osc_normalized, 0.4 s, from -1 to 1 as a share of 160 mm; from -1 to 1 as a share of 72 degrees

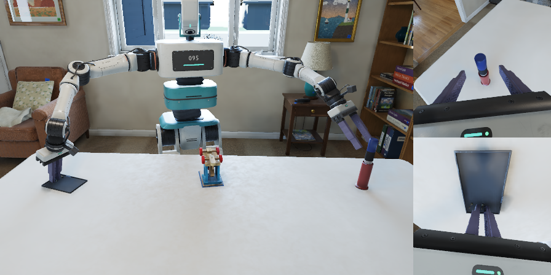R 391 -644 19, -24 -26 -93, 74 -67 0, 12. L 704 548 188, 63 33 -71, 46 -89 -1, 90. Base. Camera 1511 -280 642, -89 22 -40, 24 97 0

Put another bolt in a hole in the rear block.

[0.054, 0.065, -0.016, 0.165, -0.149, 0.000, 0.82, 0.000, 0.000, 0.000, 0.000, 0.000, 0.000, -0.41, 0.000, 0.000, 0.000]
